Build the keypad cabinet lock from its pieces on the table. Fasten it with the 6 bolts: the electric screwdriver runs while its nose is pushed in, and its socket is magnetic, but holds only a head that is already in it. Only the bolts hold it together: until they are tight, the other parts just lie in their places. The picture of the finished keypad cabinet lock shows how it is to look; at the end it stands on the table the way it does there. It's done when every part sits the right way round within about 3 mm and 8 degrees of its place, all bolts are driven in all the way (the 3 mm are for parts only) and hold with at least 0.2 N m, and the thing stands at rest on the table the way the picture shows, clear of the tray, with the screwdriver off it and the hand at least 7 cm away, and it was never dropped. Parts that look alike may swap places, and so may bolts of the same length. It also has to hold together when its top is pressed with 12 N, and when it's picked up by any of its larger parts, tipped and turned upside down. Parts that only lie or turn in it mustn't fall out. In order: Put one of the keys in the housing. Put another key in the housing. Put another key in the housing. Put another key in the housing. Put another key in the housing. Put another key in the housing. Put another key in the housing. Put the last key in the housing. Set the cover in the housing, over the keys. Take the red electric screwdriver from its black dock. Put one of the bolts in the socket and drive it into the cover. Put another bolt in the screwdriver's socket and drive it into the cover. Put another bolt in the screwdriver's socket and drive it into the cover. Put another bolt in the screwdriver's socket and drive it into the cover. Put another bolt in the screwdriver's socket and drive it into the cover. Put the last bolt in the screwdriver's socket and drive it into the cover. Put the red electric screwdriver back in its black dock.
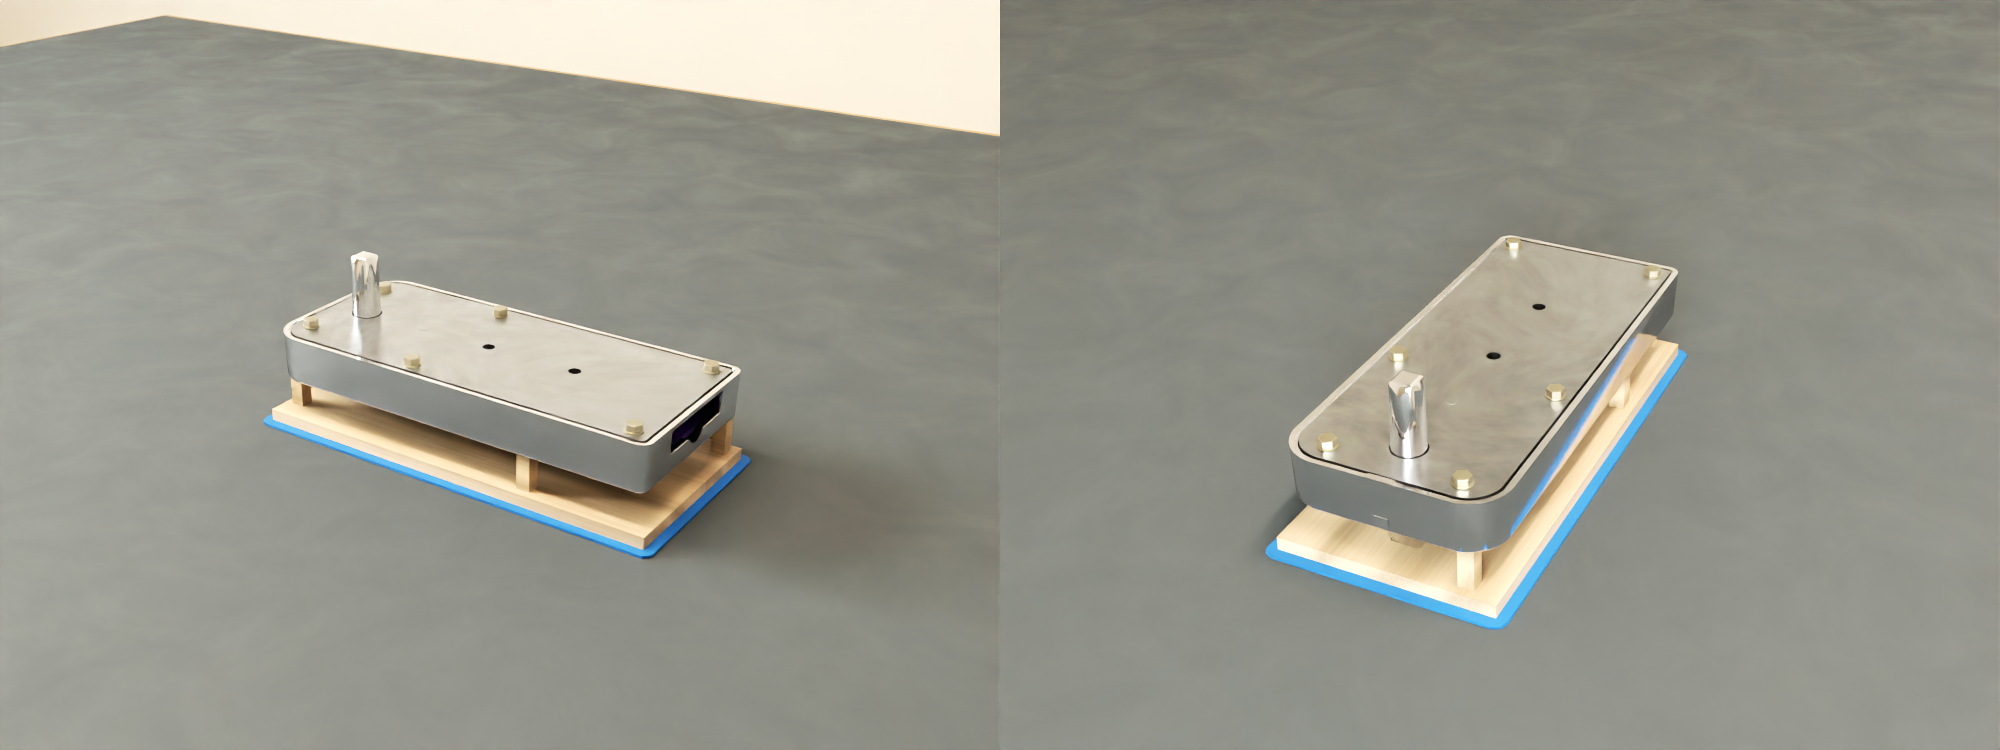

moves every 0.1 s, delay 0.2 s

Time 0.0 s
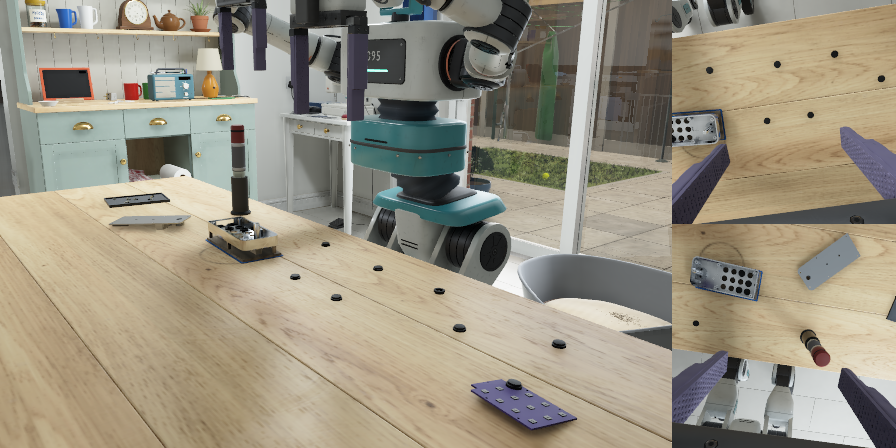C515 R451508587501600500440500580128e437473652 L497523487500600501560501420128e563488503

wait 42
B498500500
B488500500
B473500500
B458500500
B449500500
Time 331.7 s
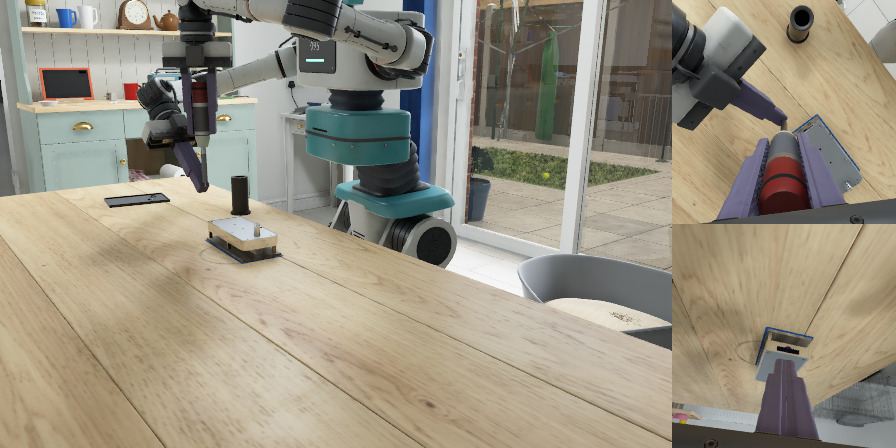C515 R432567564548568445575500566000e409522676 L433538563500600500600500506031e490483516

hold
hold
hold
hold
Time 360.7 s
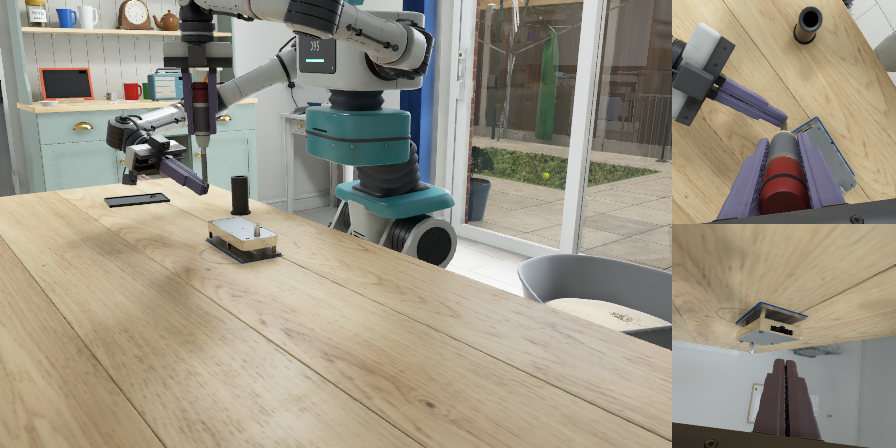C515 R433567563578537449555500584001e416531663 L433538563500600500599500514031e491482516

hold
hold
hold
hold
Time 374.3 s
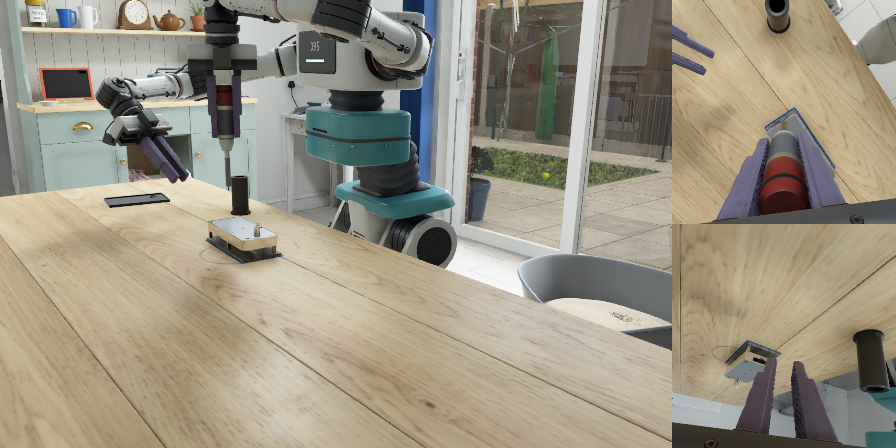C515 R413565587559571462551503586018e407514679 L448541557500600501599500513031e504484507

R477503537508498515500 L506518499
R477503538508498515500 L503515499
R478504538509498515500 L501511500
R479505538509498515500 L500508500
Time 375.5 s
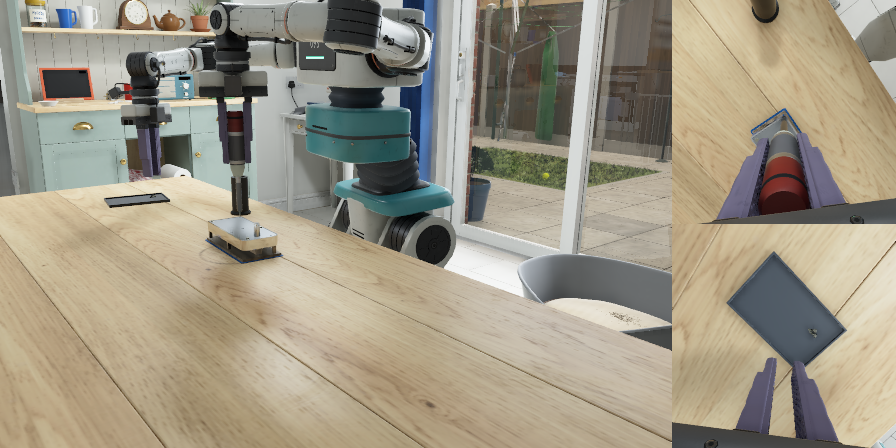C515 R382575636497600499542502591018e409501708 L451552556500600501599500513031e507489505

R488521517506499512500
R495520510504499507500
R499513503502499503500
R500505500501500501500
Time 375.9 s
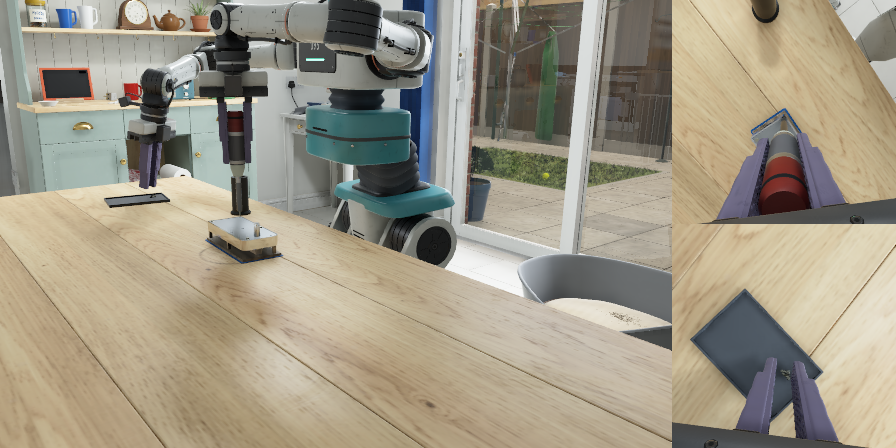C515 R377584645480598508540501592018e410503710 L451552556500600501599500513031e507489505

hold
hold
hold
hold
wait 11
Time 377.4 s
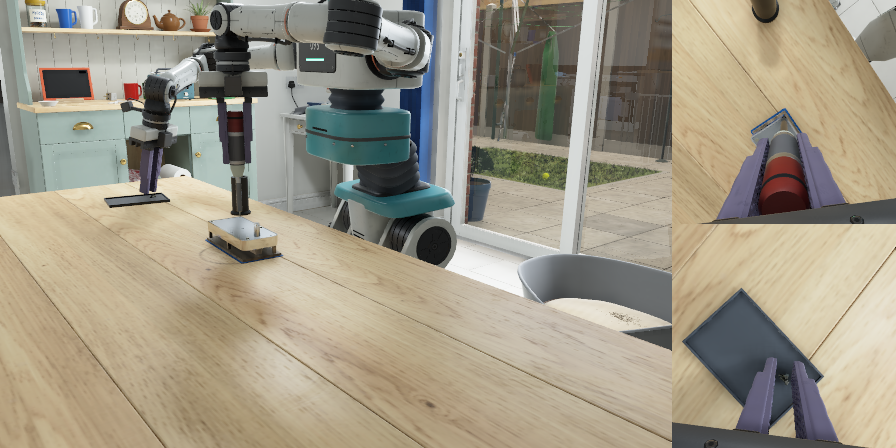C515 R377586645479597509540500592018e410503710 L451552556500600501599499513031e507489505

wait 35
R500503501 L500500500
R500507501 L500502500
R500508501 L500503500
R500506500 L500502500
L500502500
L500502500
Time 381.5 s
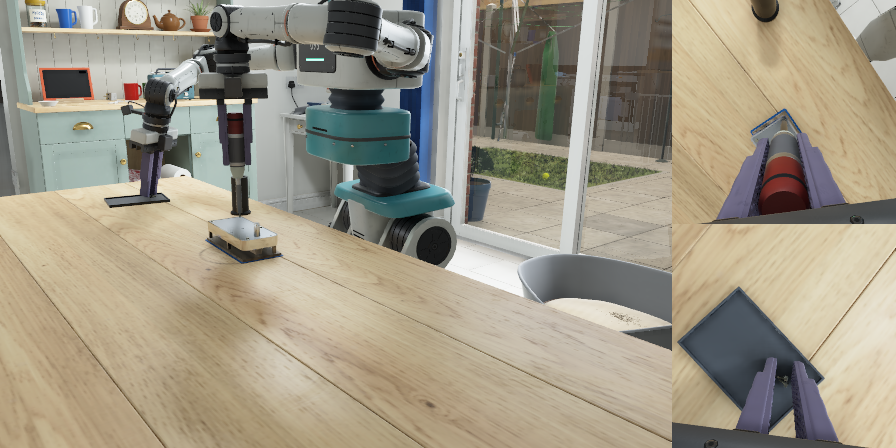C515 R377588645479597509540500592018e410505710 L451553556500600500599500513031e507490505

hold
hold
R500501500500500500491
hold
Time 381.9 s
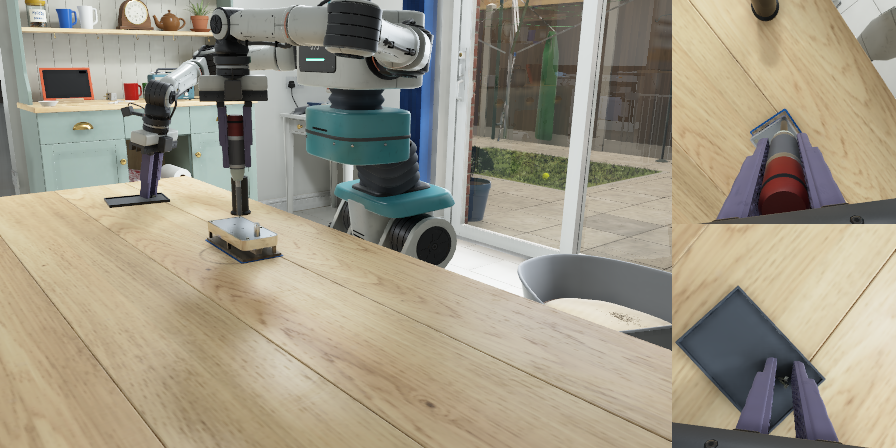C515 R377588645479597509540500592018e410505710 L451554556500600500599499513031e507490505

hold
hold
hold
R500501500500500500497
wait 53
R499500500 L500500500
R494499498 L500502500
R489497495 L500504500
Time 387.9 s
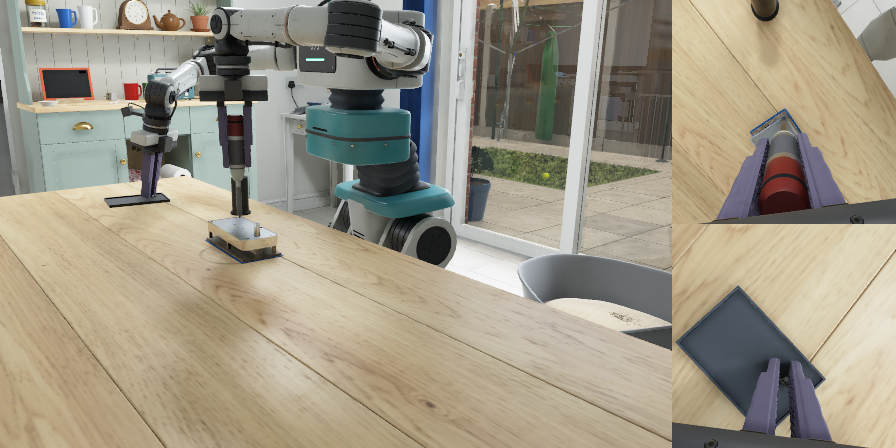C515 R377588645479597509540500592011e410505710 L451554556500600501599500513031e507490505

R486497491 L500505500
R485499489 L500507500
R487502489
R490504492
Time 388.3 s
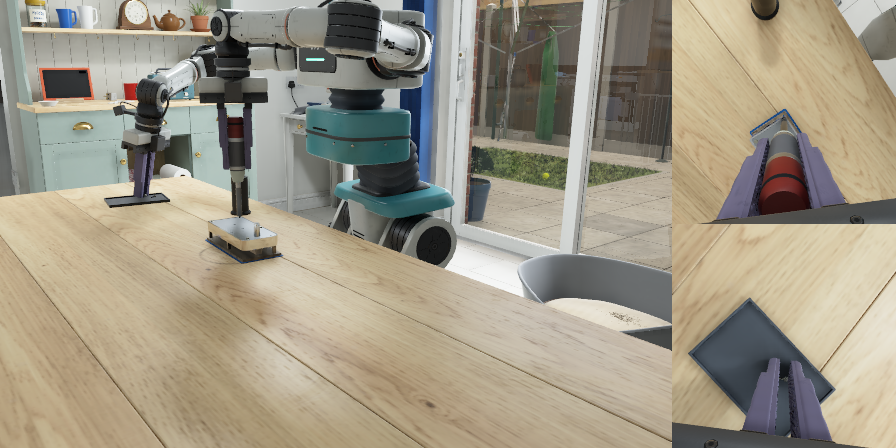C515 R371588642480597509540500592011e408505705 L451555555500600500599500513031e507491505

R494502495 L500504500
R498500498500500501505
hold
hold
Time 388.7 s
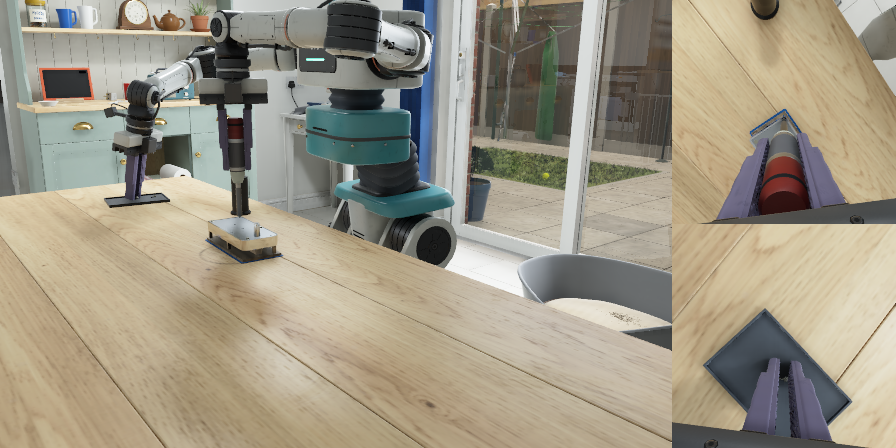C515 R369588639479597509540500592011e407505702 L451555556501600500599499513031e507491505

hold
L500504500
hold
hold
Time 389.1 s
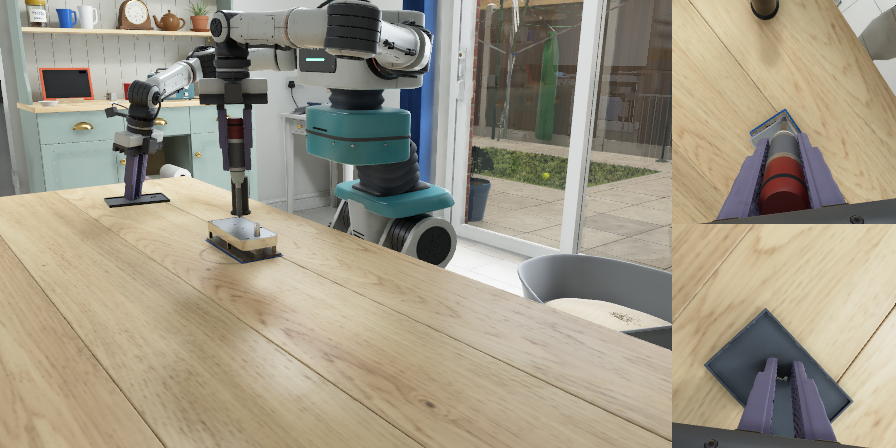C515 R369588639479597509540500592016e408505702 L451555555501600500599499513031e507491505

L500504500
hold
hold
hold
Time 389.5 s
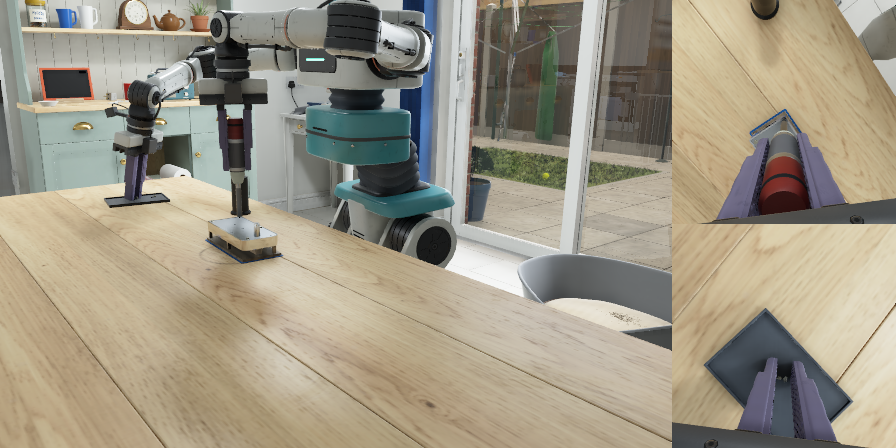C515 R369588639479597509540500592016e408505702 L451555555501600500599499513031e507491505

hold
R500500500500499500500 L500504500
R500495500500496499500
R500490500500491499493
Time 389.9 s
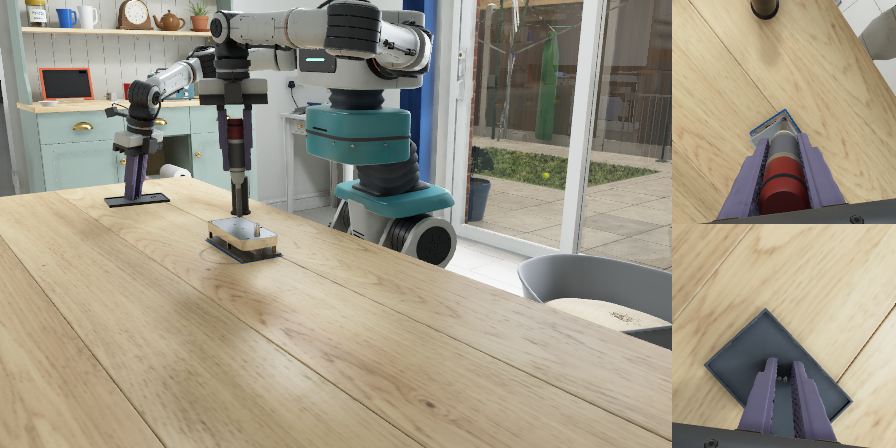C515 R369588639479597509539500592016e408505702 L451555555501600500599499513031e507491505

R501490500500487499500
R502493500500484499500
R503494500500483498500 L500504500
R504495501500483498500
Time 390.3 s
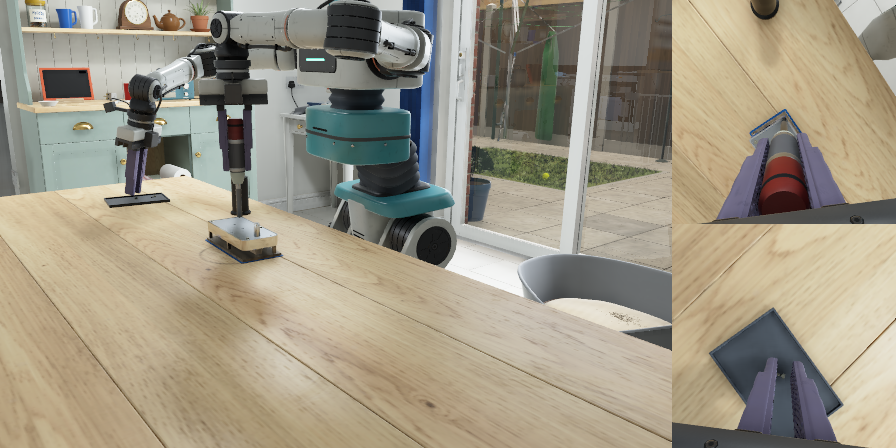C515 R369585639479598505521500598010e408503705 L451555555501600500599499513031e507491505

R505496500500483499500
R506498501501483499500
R506499502501483498500
R506500502500483498500
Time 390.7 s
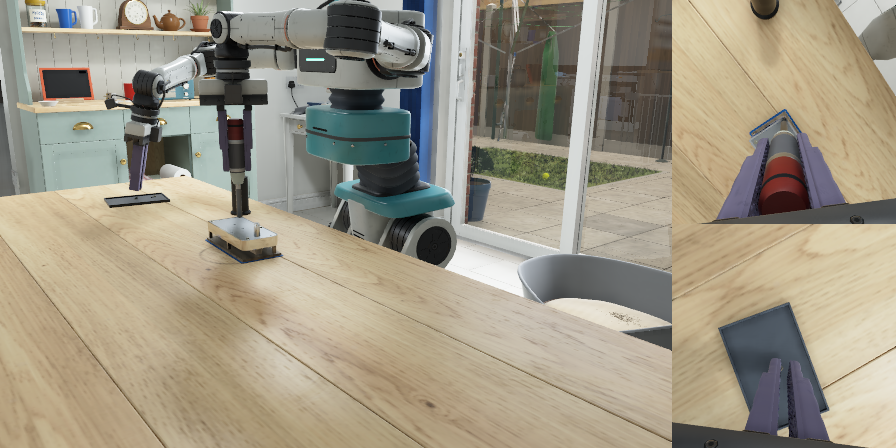C515 R372583640480598500495499600009e409502709 L451556556501600500599499513031e507491505

R507500502500483498500
R508501502501483498500
R506502502500483499500
R506503502500483499500 L500504500
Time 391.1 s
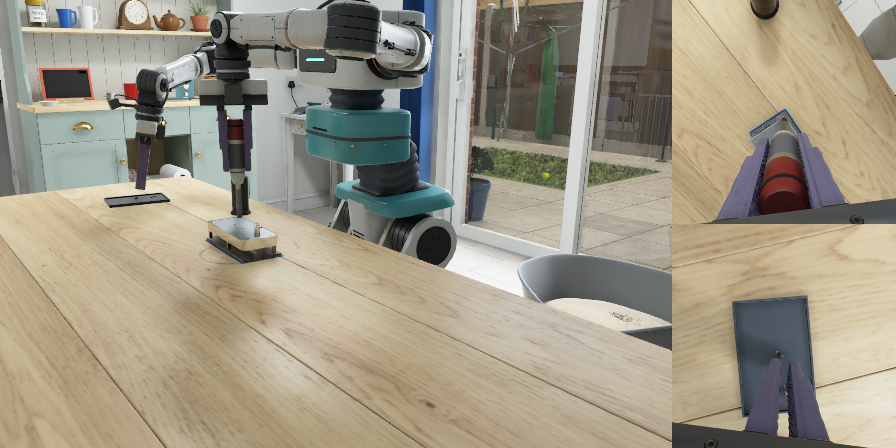C515 R375582641484599495469499595009e411502713 L451556555501600500599499513031e507491505

R507503502500483498500e502497506
R506504502501483498500 Le501502500
R504505501501483499500
R503506500500484499500
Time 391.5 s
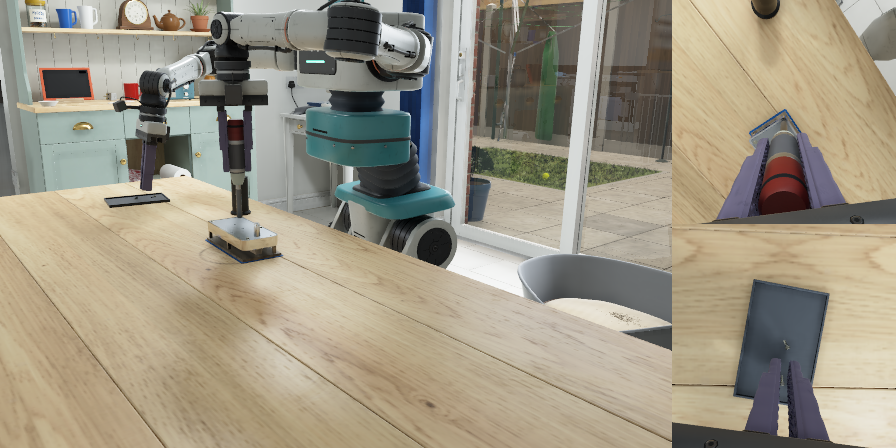C515 R377584641487599491445500583009e412502716 L451556555501600500599499514031e507491505

R502505500500490499500
R500501500500497499500
hold
hold
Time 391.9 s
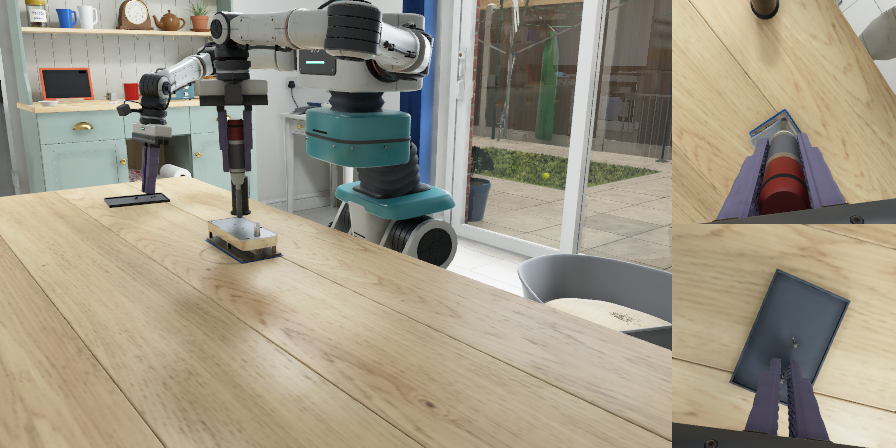C515 R378585642490599490432501573009e412502717 L451556555501600500599499514031e507491505

hold
hold
hold
hold
hold
R500501500
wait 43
R500501500
R500505500500502500500
R500509500501503500500
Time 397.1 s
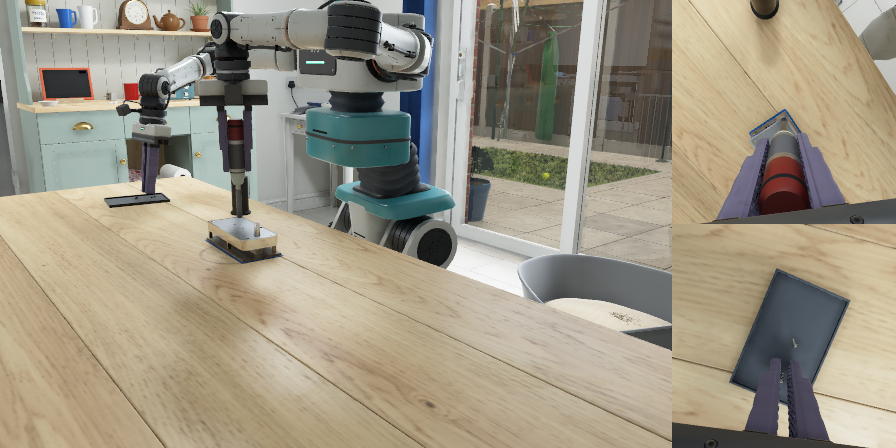C515 R378586642490599490432501574009e412502717 L451556555500600500599499513031e507491505

R500509500501503500500
R500506500500502500500
R500503500
hold
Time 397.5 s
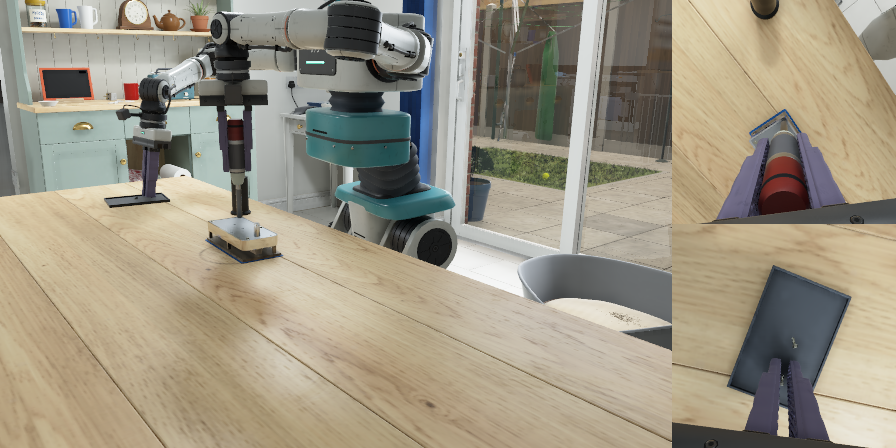C515 R378589642490599491435500576009e412503716 L451556555501600500599499513031e507491505

R500502500500500500491
hold
hold
hold
hold
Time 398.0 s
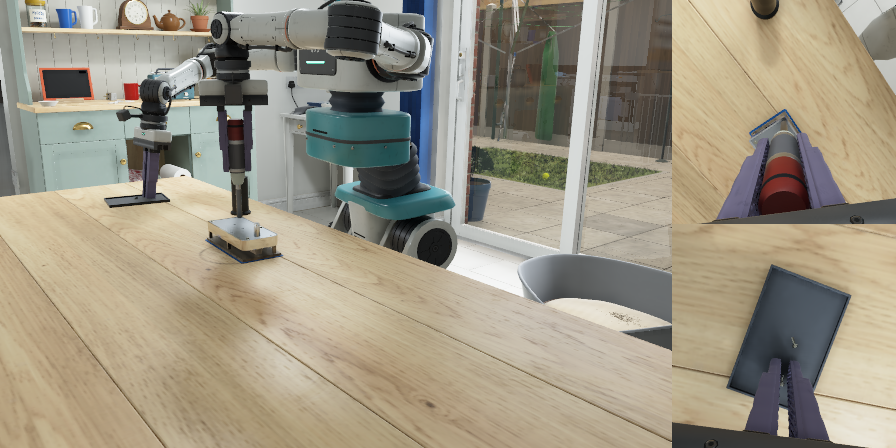C515 R378589642489599491436500577002e412503716 L451556555500600500599500513031e507491505

hold
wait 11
R500501500
R502492499500503497500 L499500500
R504481497501506493500 L499496500
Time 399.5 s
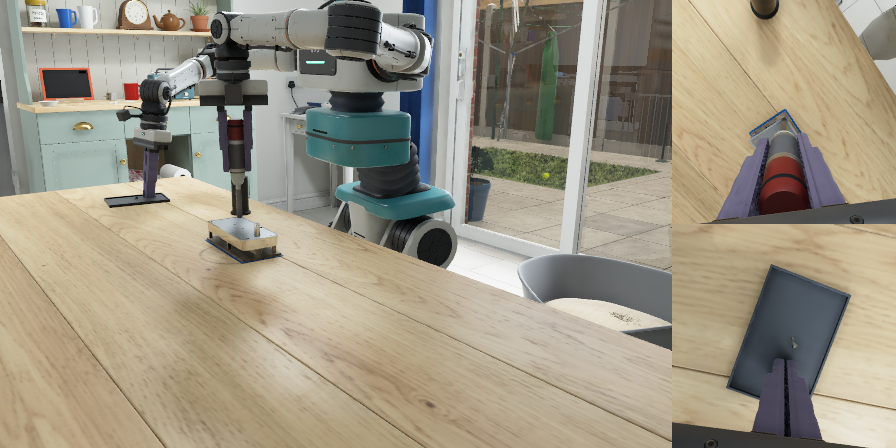C515 R378589642489599491436500577002e412503716 L451556555500600500599500513031e507491505

R507474490501507489500 L499491500500500501500
R511474484501509487500 L499484500
R515479479501511486500 L496477501
R516484475500511486500 L493475502
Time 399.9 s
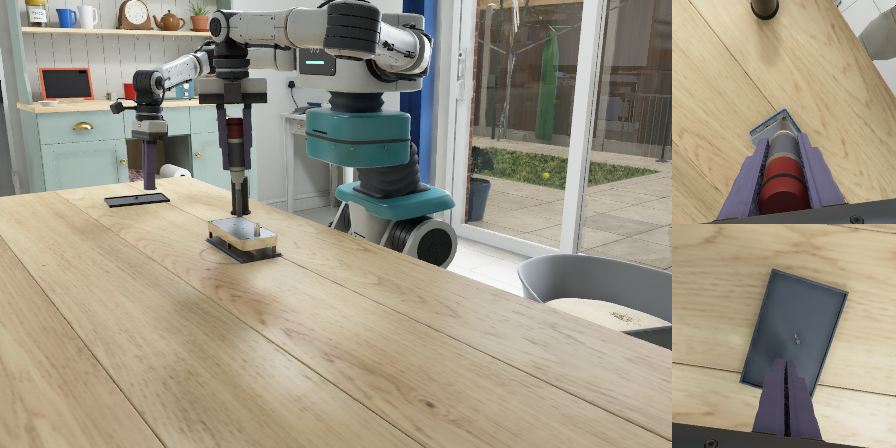C515 R381580639501600492443507582002e410501711 L451553555500600500599500513031e507489505

R517488473500510486500 L489473503
R518490471501510486500 L486473505
R519493471501510486500 L482475506
R519494471500511487500 L481479506
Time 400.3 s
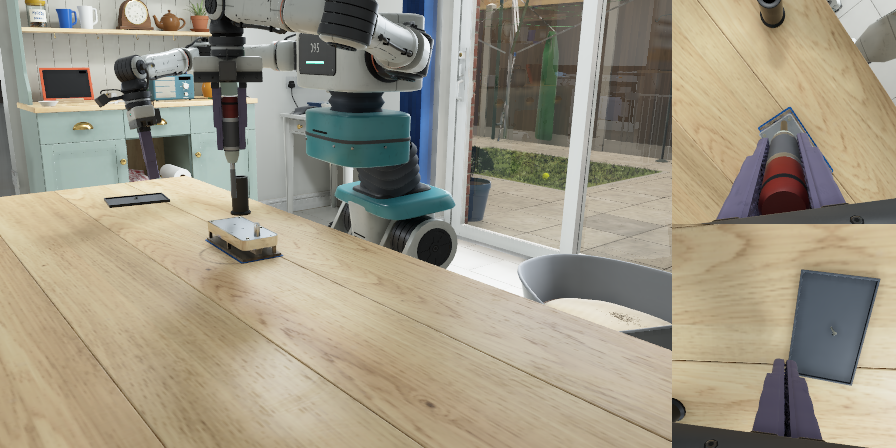C515 R388573628521597492460517590002e407501699 L447542557500600501599500513031e503484508

R519496471500511487500e497503476 L480483506
R519497470500510486500 L481488506
R519497470500510486500 L483495506
R518497471501511487500 L486501505
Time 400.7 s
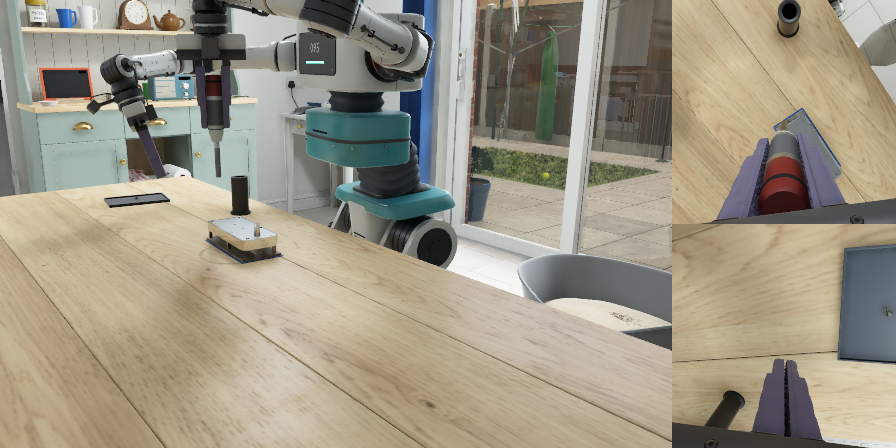C515 R397571615540591488480522595002e405503687 L439533559500600501599500513031e495481514

R518497470501511487500 L491505503
R519497470500511486500 L496506501
R519498470500511486500 L499504500
R518499470500511486500
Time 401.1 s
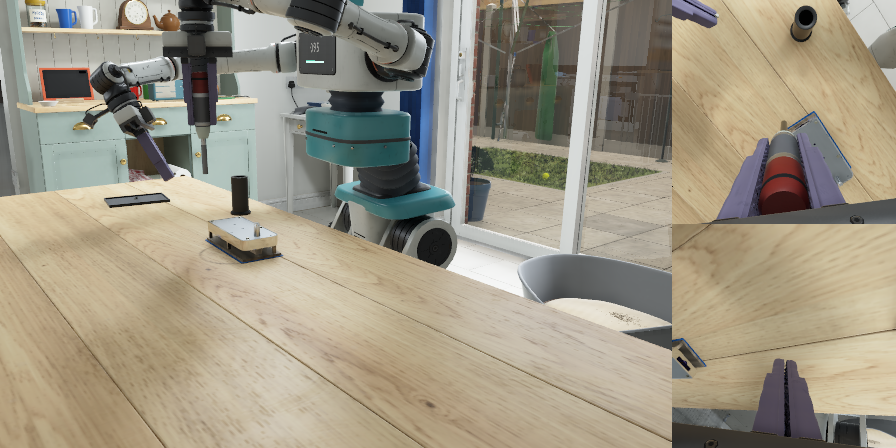C515 R406569601556581482500522598002e406507677 L433534561500600500599500513031e492481516

R518500470500510486500
R518499470500510487500
R519499470501511487500
R519499471501511486500
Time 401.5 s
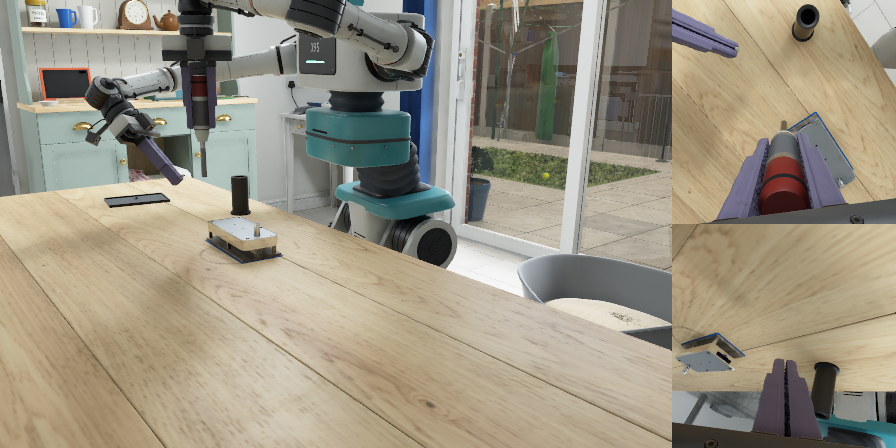C515 R414569588569567472520519596002e408514668 L433535561500600500599500513031e492481516

R519499471500511486500
R520500471500511486500
R521499472500511487500e505513495
R521499473500510487500
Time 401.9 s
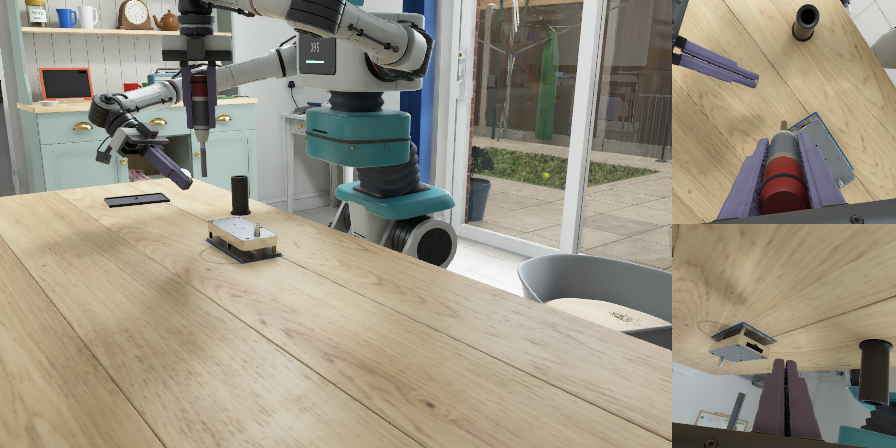C515 R423568575576552461539511591002e411521663 L433535561500600500599500513031e492481516

R518499478500509489500
R515499485501507491500
R508498493500504495500
R503499497
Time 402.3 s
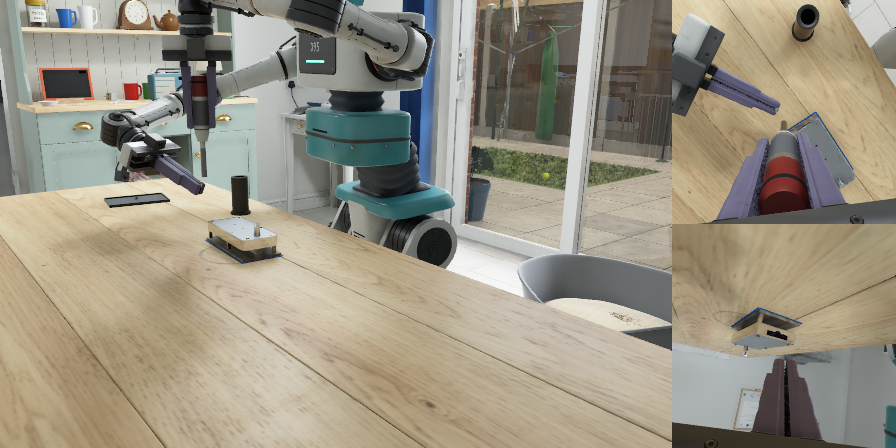C515 R431568564578539451553501585002e413526662 L433535561500600500599500513031e492481516

R500500500
hold
hold
hold
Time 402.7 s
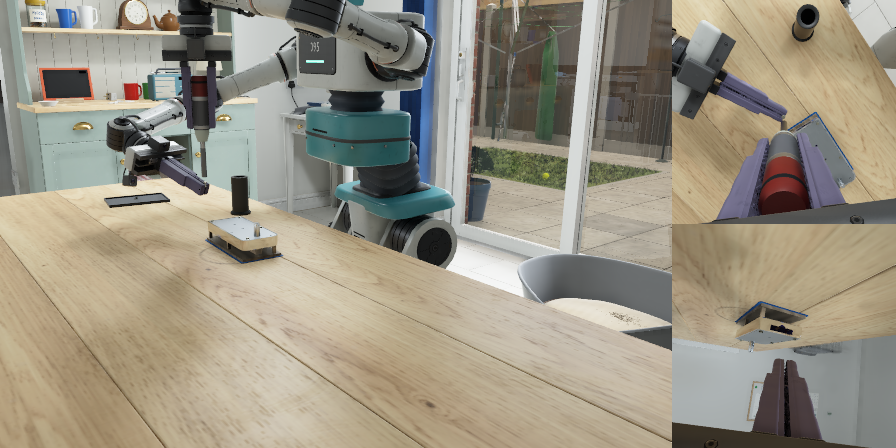C515 R433567563578536449555500584002e413526663 L433535561500600500599500513031e492481516

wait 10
L500500501
L500502503
L500503505
L500503505
L500503504
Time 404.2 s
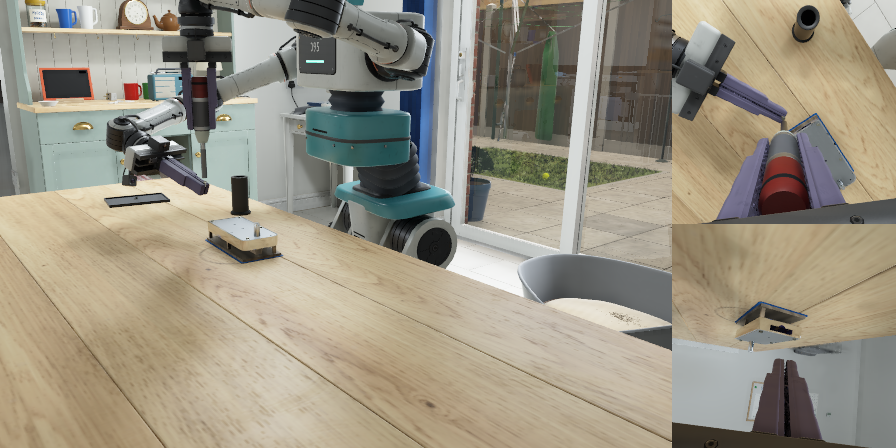C515 R433567563578536449554500584002e413526663 L433536562500600500599500513031e491482516

L500503502
L499502501
L500502501
L500502500
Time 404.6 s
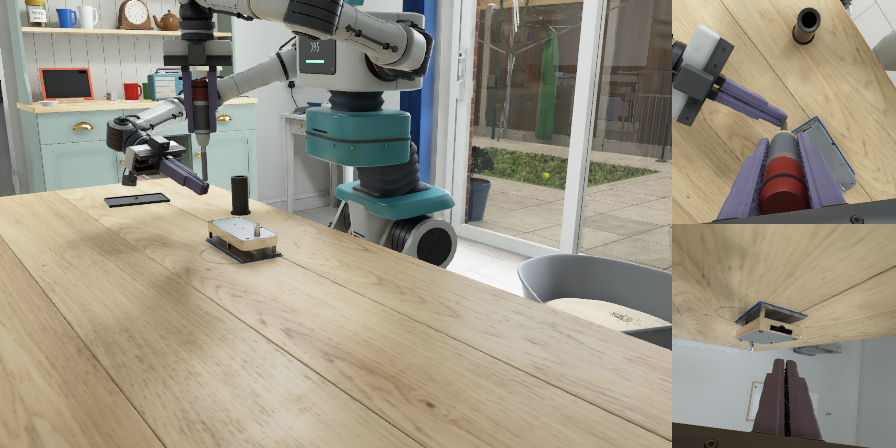C515 R433567563578536449554500584002e413526663 L433538563500600500599500513031e491482516

L500501500
hold
hold
hold
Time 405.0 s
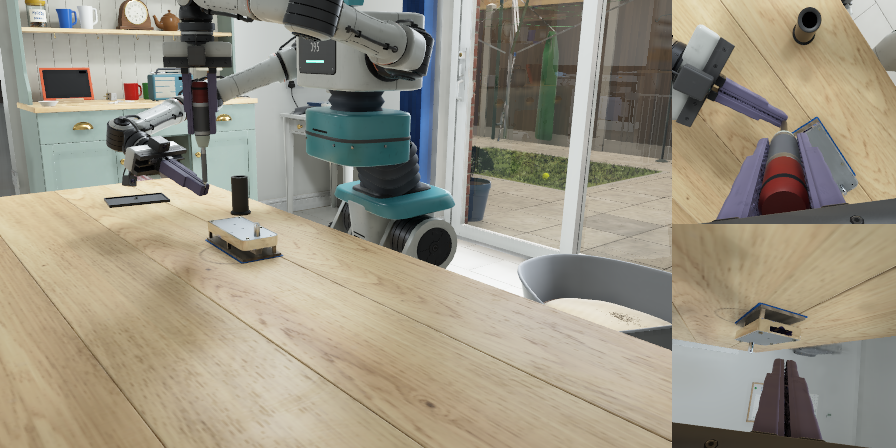C515 R433567563578537449554500584002e413526663 L433538563500600500599500513031e491483516

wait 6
L500500500500498500500
L500500500500481500500
L500500500500461500500e502493501
L501500501500452500500
L501499501500451500500
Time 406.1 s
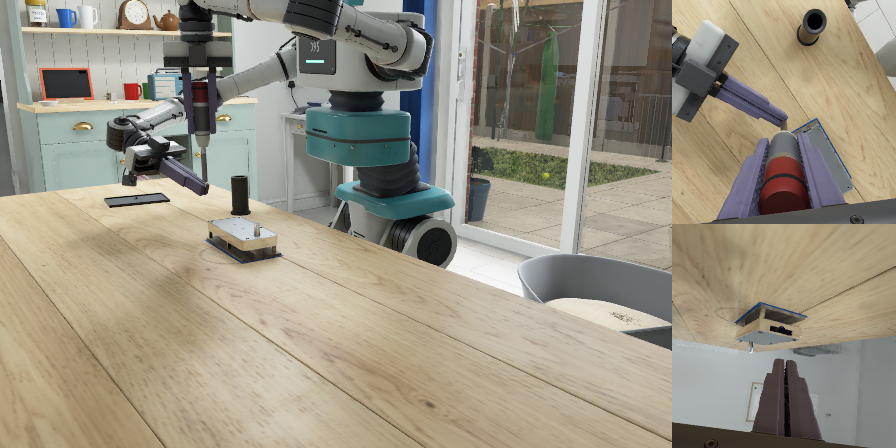C515 R433567563578536449554500584002e413527663 L433538563500600500594500534031e491481517

L501499501500450500500
L500500501500450500500
L500500501500450500500
L500499500500455500500e502492502
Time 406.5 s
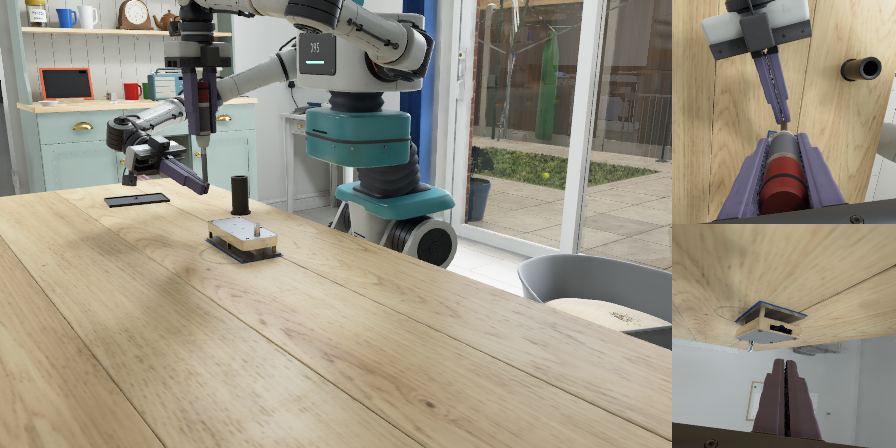C515 R433567563578536449554500584001e413527663 L433538563500600500545500589031e491479517

L500499499501489500500
L500499499501528500500
L501499499500546500500
L501499500500549500500
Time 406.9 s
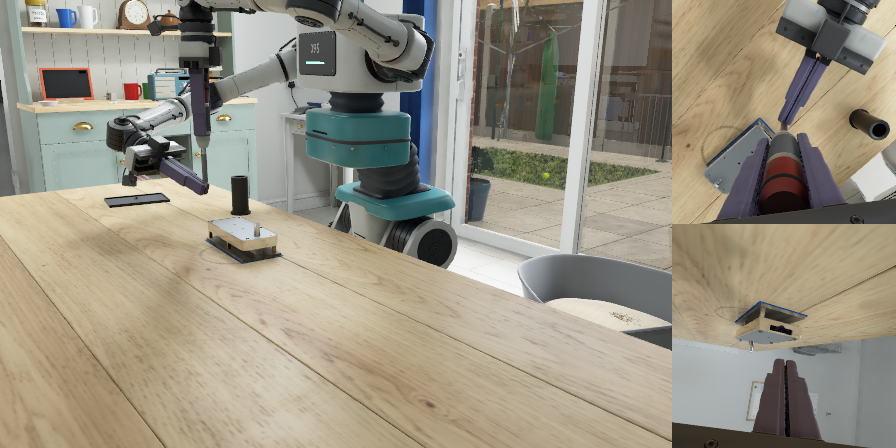C515 R433567563578536449554500584001e413527663 L433538563500600500512500599031e492478517

L501499501500550500500e499504499
L500499501500550499500
L499499501500549499500
L499499501500546500500
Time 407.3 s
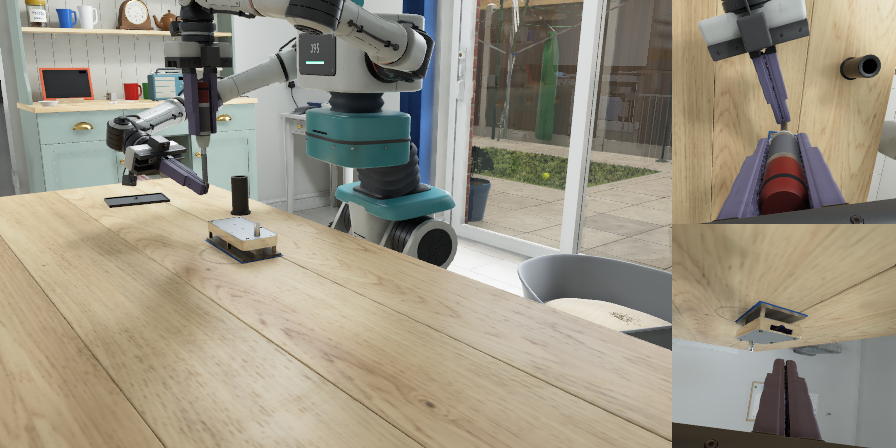C515 R433567563578536449554500584001e413527663 L433538563499600500577501564031e491480516

L500499500501522500500
L500499500501495500500
L500499501500494500500
L500499501500505500500
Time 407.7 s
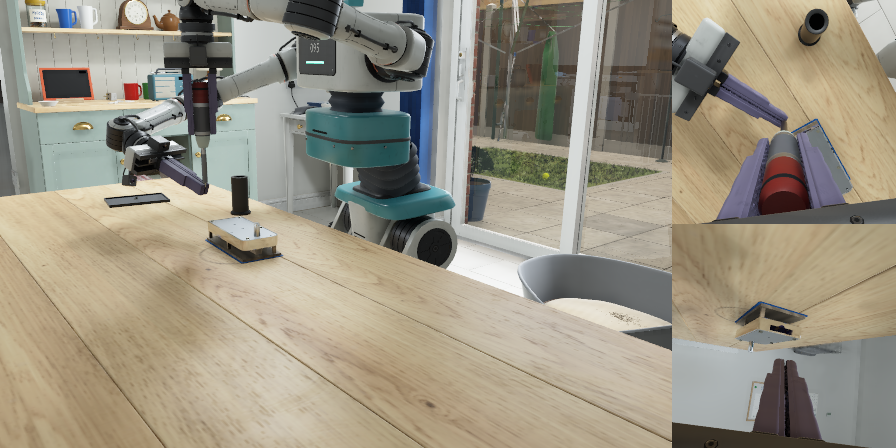C515 R433567563578536449554500584001e413527663 L433538563500600500597500523031e491482516

L500499500501507500500
L500499500501503500500
hold
hold
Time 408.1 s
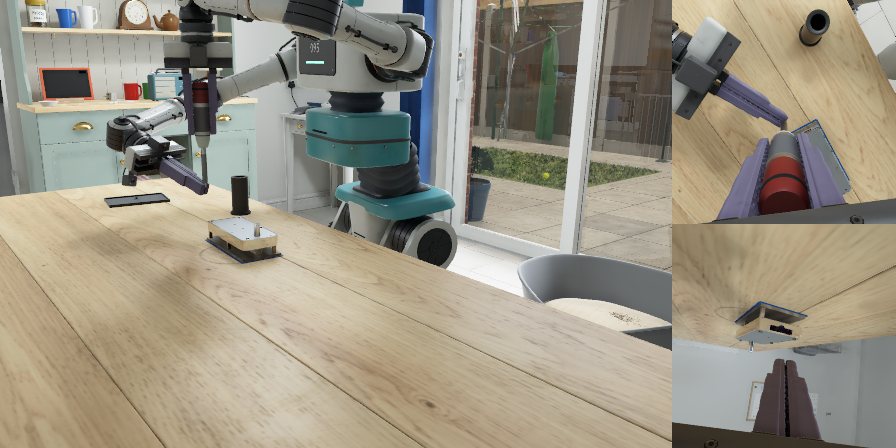C515 R433567563578536449554500584001e413527663 L433538563500600500598500521031e491483516

hold
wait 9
R500500500501500500514
R500500500501500500509
hold
